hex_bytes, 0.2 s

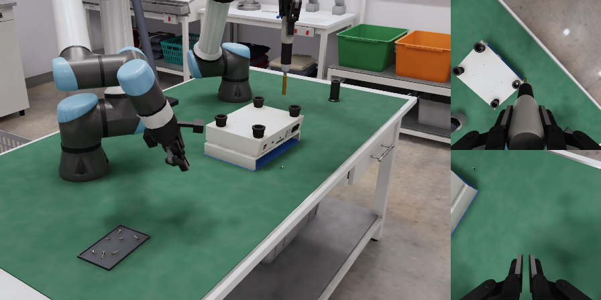R -105 561 1119, 32 90 29, 0 30 -95, 8. L 172 262 1348, 0 100 -1, 18 -1 -98, 34. Camera 704, 0 43 90, 100 -1 0

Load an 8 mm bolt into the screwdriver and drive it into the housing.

6969AF7B175C69393BE4F7FF800800800800800B62
